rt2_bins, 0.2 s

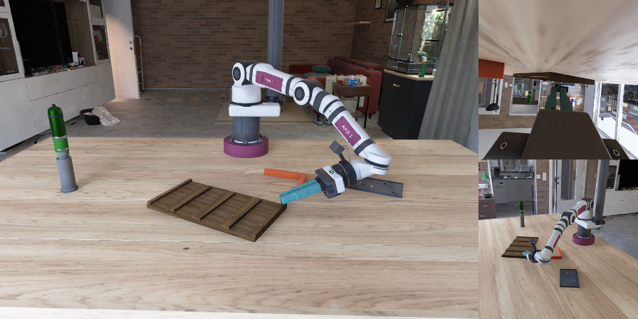R 477 103 39, 18 -93 -32, 98 19 -1, 6. Camera 1231 17 410, -94 -3 -34, -3 100 0

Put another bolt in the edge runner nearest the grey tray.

0 128 128 126 128 128 128 239
